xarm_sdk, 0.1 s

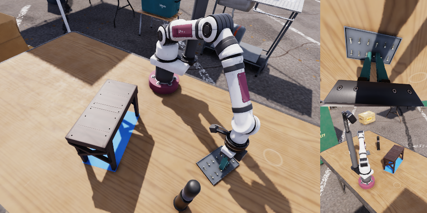R 299 429 16, 5 13 -99, -93 38 0, 12. Camera 645 293 619, -59 -28 -76, -49 87 7
arm.set_servo_cartesian([299.4, 428.9, 16.1, -179.8, 8.0, -112.1])
arm.set_gripper_position(130)

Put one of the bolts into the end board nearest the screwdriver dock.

arm.set_servo_cartesian([299.3, 428.9, 15.1, -179.8, 8.0, -112.1])
arm.set_gripper_position(77)
